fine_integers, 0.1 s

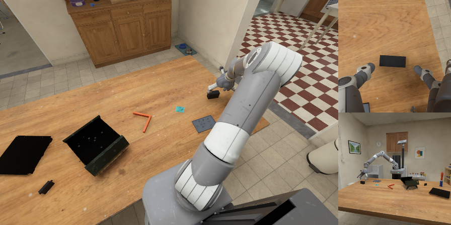R 536 -507 89, 36 -8 -93, -23 -97 0, 101, tips 0 -63 176, 30 124 157, 0 61 178, -30 125 157. Base. Camera 8 124 782, 56 -26 -79, -42 -91 0
53602,-50687,8947,30265,-3496,5725,10097,0,-6324,17580,3034,12450,15705,0,6103,17823,-3034,12478,15689,0,0,0

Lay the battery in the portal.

53740,-50651,8630,30264,-3495,5724,10152,0,-6362,17576,3034,12457,15698,0,6058,17795,-3034,12513,15709,24,0,1
